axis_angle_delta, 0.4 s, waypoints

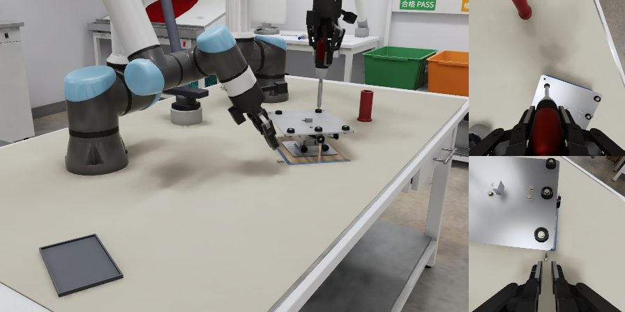R 410 -180 65, 32 37 -87, 76 -65 0, 14. L 419 80 234, -2 0 -100, 88 -47 -2, 38. Camera 962 -1166 433, -52 78 -34, 83 56 0

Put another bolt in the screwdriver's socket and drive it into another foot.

right position: 0.0 0.0 0.0; rotation: 0.71 0.37 -0.59 0.8; gripper: 1.5
left position: -0.1 0.0 -0.1; rotation: 0.80 -0.60 0.02 0.2; gripper: 2.8
